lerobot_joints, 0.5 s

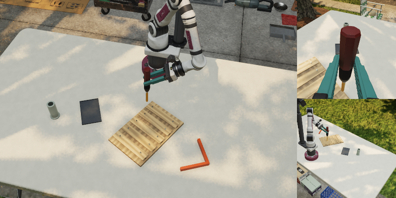R joints -43 25 123 -85 98 -59, 303 11 226, 25 -87 -42, -96 -28 0, 28. Camera 1216 227 1241, -62 -14 -77, -23 97 1
{"j1.pos": -42.6, "j2.pos": 24.9, "j3.pos": 122.7, "j4.pos": -85.2, "j5.pos": 98.4, "j6.pos": -59.2, "grip.pos": 34}

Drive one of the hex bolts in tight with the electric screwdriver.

{"j1.pos": -46.7, "j2.pos": 29.9, "j3.pos": 120.0, "j4.pos": -82.2, "j5.pos": 99.0, "j6.pos": -56.2, "grip.pos": 0}
